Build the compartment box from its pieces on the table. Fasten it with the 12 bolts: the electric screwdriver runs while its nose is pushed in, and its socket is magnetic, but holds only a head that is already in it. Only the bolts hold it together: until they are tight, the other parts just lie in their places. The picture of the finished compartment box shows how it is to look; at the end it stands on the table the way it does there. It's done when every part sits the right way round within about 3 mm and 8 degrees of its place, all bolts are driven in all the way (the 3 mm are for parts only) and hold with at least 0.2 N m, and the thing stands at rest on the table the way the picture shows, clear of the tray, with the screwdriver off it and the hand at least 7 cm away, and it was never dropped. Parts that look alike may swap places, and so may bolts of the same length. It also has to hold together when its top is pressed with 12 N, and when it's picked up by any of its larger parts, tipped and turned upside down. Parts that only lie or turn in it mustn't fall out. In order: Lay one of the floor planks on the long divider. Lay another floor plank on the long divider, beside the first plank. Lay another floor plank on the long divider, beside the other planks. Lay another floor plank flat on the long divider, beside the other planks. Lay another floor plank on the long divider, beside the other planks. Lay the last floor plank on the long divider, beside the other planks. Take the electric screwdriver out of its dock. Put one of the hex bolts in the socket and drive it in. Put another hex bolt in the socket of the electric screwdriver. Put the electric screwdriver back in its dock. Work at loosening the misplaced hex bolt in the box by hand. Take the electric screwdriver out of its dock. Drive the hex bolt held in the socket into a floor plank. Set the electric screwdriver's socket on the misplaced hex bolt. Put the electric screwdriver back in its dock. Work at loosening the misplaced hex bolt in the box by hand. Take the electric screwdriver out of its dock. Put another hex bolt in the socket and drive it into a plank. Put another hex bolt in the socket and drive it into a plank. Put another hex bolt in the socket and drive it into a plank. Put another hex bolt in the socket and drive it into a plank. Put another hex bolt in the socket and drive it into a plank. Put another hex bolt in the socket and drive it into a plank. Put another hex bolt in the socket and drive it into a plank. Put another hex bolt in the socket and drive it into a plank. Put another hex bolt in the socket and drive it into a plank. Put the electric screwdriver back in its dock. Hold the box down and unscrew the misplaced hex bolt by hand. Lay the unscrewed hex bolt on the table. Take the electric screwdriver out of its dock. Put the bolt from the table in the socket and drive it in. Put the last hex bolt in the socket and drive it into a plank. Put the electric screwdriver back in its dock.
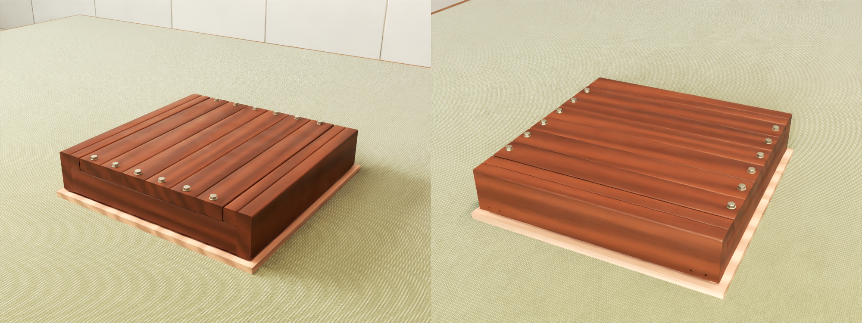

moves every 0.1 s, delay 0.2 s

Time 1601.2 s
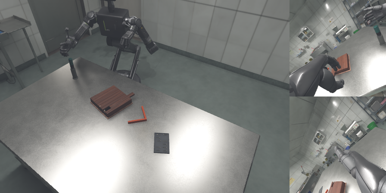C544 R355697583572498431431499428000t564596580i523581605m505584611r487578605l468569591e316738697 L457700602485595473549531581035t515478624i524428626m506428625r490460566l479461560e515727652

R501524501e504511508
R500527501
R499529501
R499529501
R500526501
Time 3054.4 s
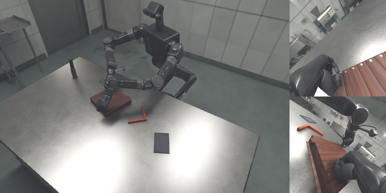C544 R433760532500593464496464407000t534568598i521543563m505540564r490538559l478537555e418716648 L427756479500600500563500578000t517463606i519447608m507455563r490457556l478458551e519720513

L501500501500481499500i501506496
L500500501500481499500
Rt498488509 L500500501500481500500
L500500501500482500500
L500500501500482500500i501507496
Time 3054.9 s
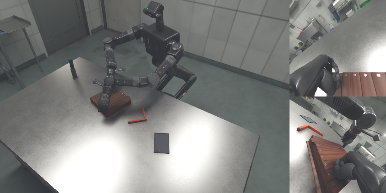C544 R433760532500593464496464407000t534568598i521543563m505540564r490538559l478537555e419716648 L427756479500600500532500595000t518463607i520447608m507455563r490457556l478458551e513718517

L500500501500481499500
L500500501500481499500
L500500501500481500500
L500500501500481500500
L500501501500482500500
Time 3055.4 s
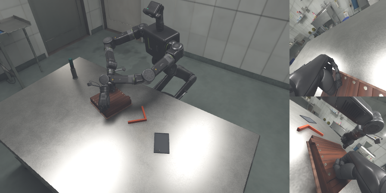C544 R433760532500593464496464407000t534568598i521543563m505540564r490538559l478537555e419716648 L427756480501600500503500600000t518463607i520447608m507455563r490457556l478458551e504715524

L500501501500482500500
L500500501500487500500
L500500501500494499500
hold
L500500501500500500500
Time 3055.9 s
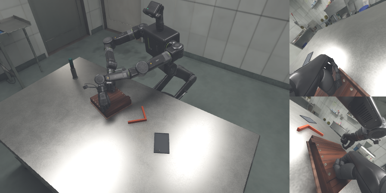C544 R433760532500593464496464407000t534568598i521543563m505540564r490538559l478537555e419716647 L428756480500600500472500596000t518462607i520446608m507455563r490457556l478458551e493706535

Rt498488510
hold
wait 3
L500499500t502494497
L500498500
hold
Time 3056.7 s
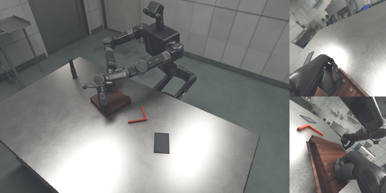C544 R433760532500593464496464407000t534568598i521543563m505540564r490538559l478537555e418716648 L428756480501600500470500595000t518462607i520446608m507455563r490457556l478458551e491704536

L500497501e503499494
L501497501
Lt500493496i501507497
hold
hold
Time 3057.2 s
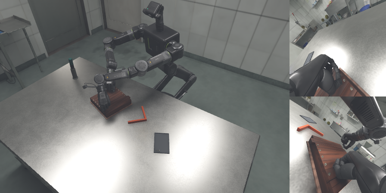C544 R433760532500593464496464407000t534568598i521543563m505540564r490538559l478537555e418716648 L427755480501600500471500596000t519460606i520450606m507455563r490457556l478458551e492704535

Lt500494497
Lt500493497i500506497
hold
hold
Lt500493496i497504497
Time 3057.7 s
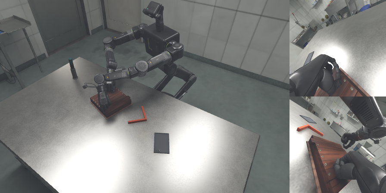C544 R433760532500593464496464407000t534568598i521543563m505540564r490538559l478537555e418716648 L428755480501600500471500596000t518460606i522450607m507455563r490457556l478458551e493704534

L500499500500502500500i497503498
L500497500500505500500t500499498i497499499m500501504r500501502l501501503
L501496499500511500500t501506501i498491500m500500506r500502506
L501496499500519500500t500509501i497488501m500502508r500502509l501502507
L501497499500526500500i498490501m500501507l500501504
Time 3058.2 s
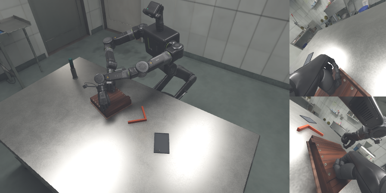C544 R433760532500593464496464407000t534568598i521543563m505540564r490538559l478537555e418716648 L427754480501600500474500596000t517460606i520449607m507456564r490458556l478459551e494705532

Rt498489509 L501498500500531500500t500504500m500500505r500500504
L500499500501533500500l500500502
L499500500501535500500
L499500499500535501500e529505479
L500499499500535501500
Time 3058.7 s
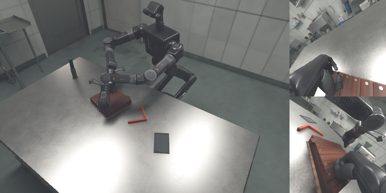C544 R433760532500593464496464407000t534568598i521543563m505540564r490538559l478537555e418716648 L427753480501600500520500598007t518468606i518437608m507456574r490460566l479460558e509713518

L500499499501535500500
L499500500501535500500
L499499499501535501500
L500499499501535501500
L500499499500534501500
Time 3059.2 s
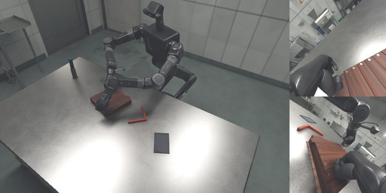C544 R433760532500593464496464407000t534568598i521543563m505540564r490538559l478537555e418716648 L427753479501600500570500572007t518469606i518437608m507456574r490460566l479460559e521715510

L499499500500535500500
L499499500500534500500
L499499500500532500500
L500500499500528500500
L500499500500521501500
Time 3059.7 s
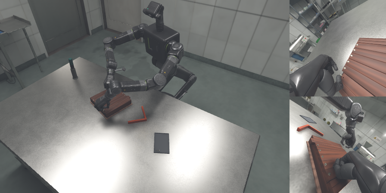C544 R433760532500593464496464407000t534568598i521543563m505540564r490538559l478537555e418716648 L426753479500600500599500512007t518469606i518437608m507456574r490460566l479460559e521714510

L500499500500514501500
hold
hold
hold
hold
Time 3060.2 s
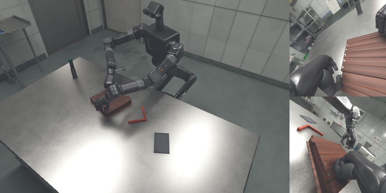C544 R433760532500593464496464407000t534568598i521543563m505540564r490538559l478537555e418716648 L425753479499600500598501480007t518469606i518437608m507456574r490460566l479460559e514710513

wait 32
L500500500500501500500t500498500i500502500
L500502500500504499500t500499500i500501500
L500504500500507499500t500496499i501503499m500500499r500500499l500500499
L499505501500509499500t500494497i501505497m500500497r500500497l500500497
L500506501500508500500t500493497i501506497
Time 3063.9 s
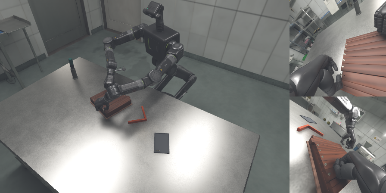C544 R433760532500593464496464407000t534568598i521543563m505540564r490538559l478537555e418716648 L425753479500600500597500476005t518467606i518438608m507456574r490460566l479460559e513709514

L500504501i501505498m500500497r500500497l501500498
L501503500m500500497r500500497l501499498
L501501500t500498500i500502500m500500497l501499498
L501501500t500505503i499496503m499500502r500500504l500501504
Li499496503m499500506l500501505
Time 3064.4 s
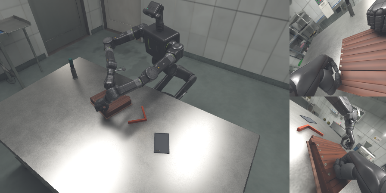C544 R433760532500593464496464407000t534568598i521543563m505540564r490538559l478537555e418716648 L425756479500600500595500468000t518460603i519445605m507456569r490460561l479460555e507705517

Lr500500504
Lm500500502
Lt500503502m500500501
Lt500501501
hold
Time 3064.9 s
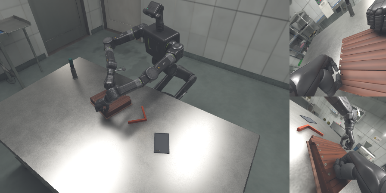C544 R433760532500593464496464407000t534568598i521543563m505540564r490538559l478537555e418716648 L426756479500600500595500468001t518465606i518441608m506457574r490460566l479461559e508706517

hold
Lt500499499i500501500
Lt500495499i501505500
hold
Li500505500
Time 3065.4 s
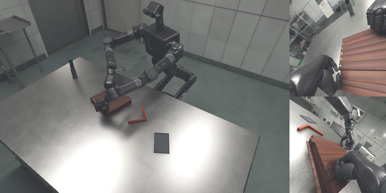C544 R433760532500593464496464407000t534568598i521543563m505540564r490538559l478537555e418716648 L425756479500600500595500468001t518465606i519442608m506457574r490460566l479461559e508706517

Lt500502500i499500500
Lt500500499i500503498m500500499r500500499l500500499
Lt500496498i501506497m500500497r500500497l500500497
Lt500495497i501506497m500500497
Lt501494497i501506497m500500497r500500497l500500497
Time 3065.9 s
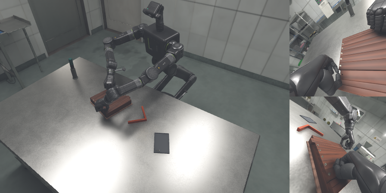C544 R433760532500593464496464407000t534568598i521543563m505540564r490538559l478537555e418716648 L425756479500600500595500468000t518463606i519446608m506457574r490460566l479461559e508706517

Lt501493497m500500497r500500497
Li501507496m500500497l501499498
Lm500500497r500500497l501499498
Lt501493496m500500497l500499498
Lm500500497r500499497l500500498
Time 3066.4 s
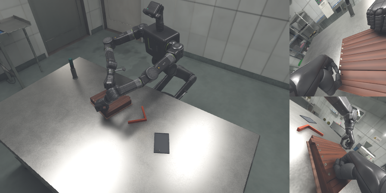C544 R433760532500593464496464407000t534568598i521543563m505540564r490538559l478537555e418716648 L425756479500600500595500468000t517462606i519447608m506457569r490460561l479460555e508706517

Lm500500497l500500498
Lm500500497r500499498l500499498
Lm500499498r500499498
Lr500499499
L500500500500499499500m500499499r500499499
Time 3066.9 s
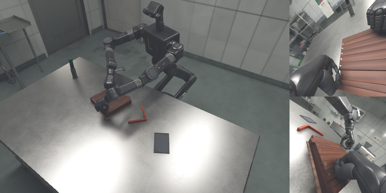C544 R433760532500593464496464407000t534568598i521543563m505540564r490538559l478537555e418716648 L425756479500600500595500468000t517462606i519447608m506456564r490459557l479459552e508706517

L500500500499493499500r500498499
L500500500499486500500
L501500500500482501500
L501500500500481500500e522512488
L500500500500481500500
L500500501500481500500
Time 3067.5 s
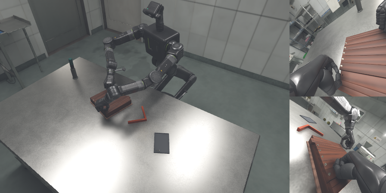C544 R434760532500593464496464407000t534568598i521543563m505540564r490538559l478537555e418716648 L426756479501600499599499484000t517462606i519447608m506455563r490457556l478459551e515712513

L500500501501481501500
L499500501500480501500
Rt499489508 L500500501500480500500
L500500501500481500500
L500500501500481500500
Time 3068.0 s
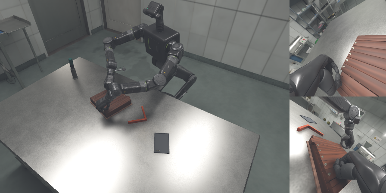C544 R434760532500593464496464407000t534568598i521543563m505540564r490538559l478537555e418716648 L426756479500600500598500519000t517462606i519447608m506455563r490457556l478459551e522715509

L500500501500481500500
L499500501500481500500
L499500501500481499500e495497501
L499500501500481499500
Rt498489509 L499500501500481500500
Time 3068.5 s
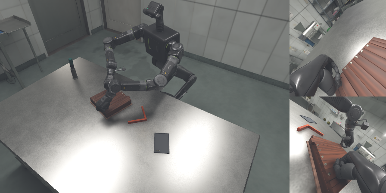C544 R433760532500593464496464407000t534568598i521543563m505540564r490538559l478537555e418716648 L427756479500600500586500551000t517463606i519447608m506455563r490457556l478459551e524716509

L499500501500481500500
L499500501500481500500
L499500501500481499500
L499500501500481499500
L499500501500481500500
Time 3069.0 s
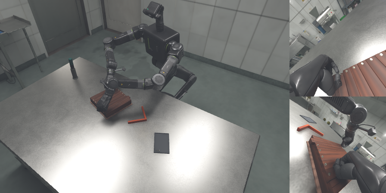C544 R433760532500593464496464407000t534568598i521543563m505540564r490538559l478537555e418716648 L427756479500600500564500576000t517463606i519447608m506455563r490457556l478459551e520716511

L499500501500480500500
L499500501500480499500
Rt499490509 L499500501500481499500t502493496
L499500501500481500500
L499500500501481500500
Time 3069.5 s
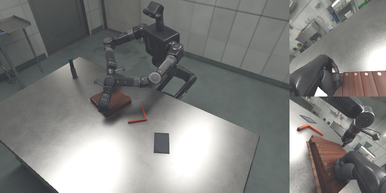C544 R433760532500593464496464407000t534568598i521543563m505540564r490538559l478537555e418716648 L428756479500600500535500594000t517463606i519447608m506455563r490457556l478459551e514715515

L499500500501481499500i501506497
L499500500500481499500
L499500500500480499500t503492496
Rt498489509 L499500500500480500500
L499500501500481500500
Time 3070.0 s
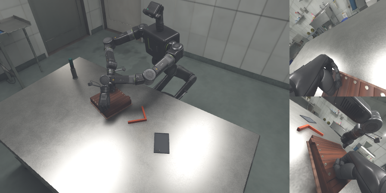C544 R433760532500593464496464407000t534568598i521543563m505540564r490538559l478537555e418716648 L428756479500600501505499600000t517463606i519447608m506455563r490457556l478459551e505713522

L500500501500482499500
L501500501500488499500
hold
hold
hold
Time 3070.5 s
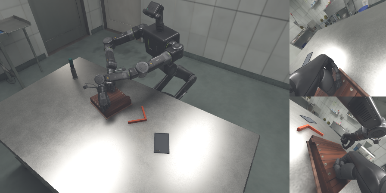C544 R433760532500593464496464407000t534568598i521543563m505540564r490538559l478537555e418716648 L427756480500600500471500596000t518463606i519447608m506455563r490457556l478459551e493705534

Lt500492496
L500500500i502507495
L500499500
Lt500493496
L500498500
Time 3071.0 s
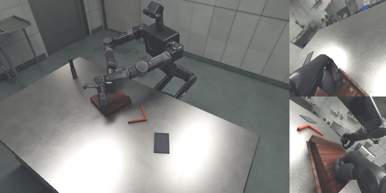C544 R433760532500593464496464407000t534568598i521543563m505540564r490538559l478537555e418716648 L428756480500600500471500596000t519463606i519447608m506455563r490457556l478459551e493705534

L500497500
hold
L501497500
Rt498489510 L501498500t500494497
Li499504498
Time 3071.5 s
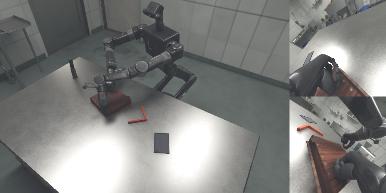C544 R433760532500593464496464407000t534568598i521543563m505540564r490538559l478537555e418716648 L427755480500600500471500596000t518461605i521449607m506455563r490457556l478459551e493705534

hold
R500518503 L500499500i500505498
Lt501494498
hold
Lt501494497
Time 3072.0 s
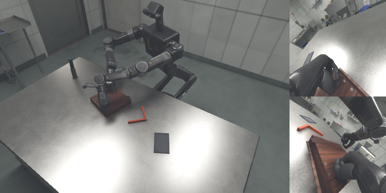C544 R433760532500593464496464407000t534568598i521543563m505540564r490538559l478537555e418716648 L427755480500600500471500596000t517460605i519450606m506455563r490457556l478459551e493705534

Lt501494497i501506497
Rt498488509
L501498499500504500500t501496498i501503498m500500502r499501501l500500501
L501497499500509500500t500502500i499495500m500503504r499500504l501501503
L501497499500517500500t500508502i498489501m500501509r500504507l501502507
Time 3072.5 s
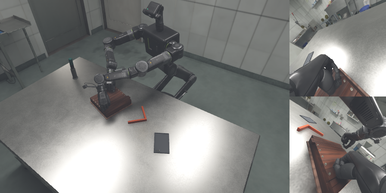C544 R433760532500593464495464407000t534568598i521543563m505540564r490538559l478537555e418716648 L427754480500600500471500596000t517460606i519450607m506455563r490457556l478459551e493705534

L501498499500524500500t500509501i498489501m500500506r500502508l500501504
L501498499500529500500t500506500m500500504
L500499499501533500500m500500502r500500502l500500502
L500499500501534500500m500500502r500500502l500500502
Rt498487510 L500500500501535501500m500500502e529507478
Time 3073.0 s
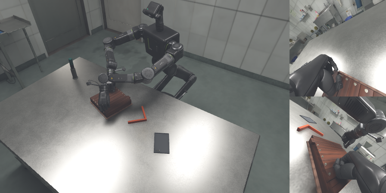C544 R433760532500593464495464407000t534568598i521543563m505540564r490538559l478537555e418716648 L427753479500600500504500600006t517468607i518438608m506457571r490460564l478460556e505712521

L500499500500534501500m500500502r500500501l500500501
L500500499500535500500
L499499499501534500500m500499501
R499518503 L500499499501534501500l501501501
L500499499500534501500
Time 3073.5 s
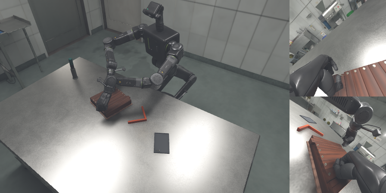C544 R434760532500593464495464407000t534568598i521543563m505540564r490538559l478537555e418716648 L427753479501600500561500579006t517468606i518437608m506457574r490460566l478460559e519716512

L500500500500535500500
L500499500500535500500
L500499500500535500500
L500499500500533501500
L500500499500530500500
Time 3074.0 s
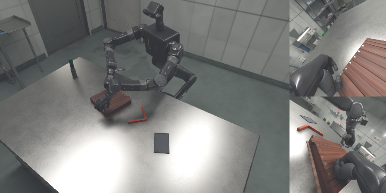C544 R433760532500593464496464407000t534568598i521543563m505540564r490538559l478537555e418716648 L426753479501600500596499529007t517468606i518437608m506456574r490460566l479461560e523716509

L500499499500524500500
L499499501500517500500
L500500501500509500500
hold
hold
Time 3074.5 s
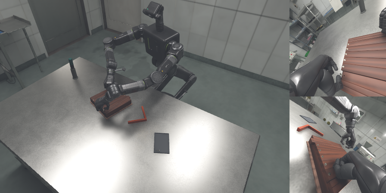C544 R433760532500593464496464407000t534568598i521543563m505540564r490538559l478537555e418716648 L426753479500600500598500482007t517468606i518437608m506456574r490460566l479461560e515711513

Rt498487510
hold
hold
hold
hold
hold
hold
hold
hold
hold
L500499500
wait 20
Rt498486510
hold
hold
hold
hold
Rt498487511
hold
hold
hold
hold
Rt498487510
hold
hold
hold
hold
Rt498488510
hold
hold
hold
hold
hold
hold
hold
hold
hold
hold
hold
Rt499488509
hold
hold
hold
hold
Rt498489510
hold
L500500500500502500500t500496500i500504500
L499502500499507500500t500498499i500502499r500500499l500500499
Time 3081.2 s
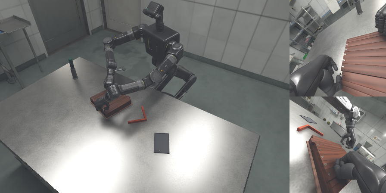C544 R433760532500593464496464407000t534568598i521543563m505540564r490538559l478537555e418716648 L426753479500600500598500480007t517468606i518437608m506456574r490460566l479461560e514710513

L498503500499512500500t501496499i501504498m500500498r500500497l500500498
L498503500500512500500t501494498i501506497m500500497l500500497
L500502502500509500500t501494498m500500497r500500497l501500497e468468524
L501502503m500500497r500500497e481479517
Rt498488509 L502501500499502500500t500498499i500502499m500500497r500500497l501499498
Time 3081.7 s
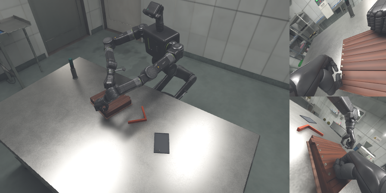C544 R433760532500593464496464407000t534568598i521543563m505540564r490538559l478537555e418716648 L425754479500600500594500465000t518462605i519443606m507456572r490460564l479461557e506704518

Lt499505503i499496503m500501503r500499503l500500502e498498502
Lt499505503i499496503l500500502
L500500501l500501503
Lm500499502r500500502l500500502
hold
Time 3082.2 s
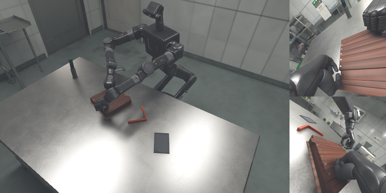C544 R433760532500593464496464407000t534568598i521543563m505540564r490538559l478537555e418716648 L426755480500600499593500463000t518463606i518442607m507457572r490459564l479461557e501698522

L500500500
hold
L500502500e507509493
L500503500e511514490
hold
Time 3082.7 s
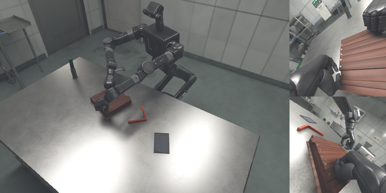C544 R433760532500593464496464407000t534568598i521543563m505540564r490538559l478537555e418716648 L425755480500600499593500463001t517465607i518441608m507457574r490459566l479461559e500698523

L501501500
hold
Rt498488510
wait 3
Lt500498500i500502500
Lt500495500i501505500
Li501505500
